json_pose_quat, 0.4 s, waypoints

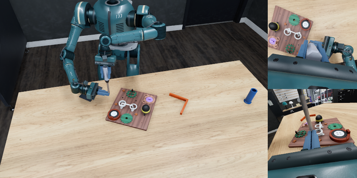R 520 50 92, 0 99 -11, 100 0 0, 2. L 529 59 252, 34 0 -94, 0 -100 0, 28. Base. Camera 1373 361 1044, -69 -11 -72, -15 99 -1
{"right": {"position": [0.520, 0.050, 0.092], "rotation": [0.472, -0.525, -0.527, -0.473], "gripper": 0.002}, "left": {"position": [0.529, 0.059, 0.252], "rotation": [0.003, -0.985, 0.000, -0.173], "gripper": 0.028}, "base": [0.000, 0.000, 0.000]}

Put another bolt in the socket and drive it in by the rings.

{"right": {"position": [0.520, 0.051, 0.096], "rotation": [0.475, -0.523, -0.525, -0.475], "gripper": 0.000}, "left": {"rotation": [0.002, -0.985, 0.000, -0.172], "gripper": 0.000}}
